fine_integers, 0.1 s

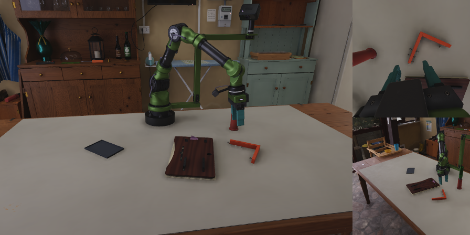R 345 313 123, 2 13 -99, 100 -6 1, 60. Camera 1257 -93 507, -92 14 -36, 15 99 0
34504,31326,12253,-22241,-20922,-1548,6012

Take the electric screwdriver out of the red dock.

31716,31324,13433,-20347,-21619,-2391,6012
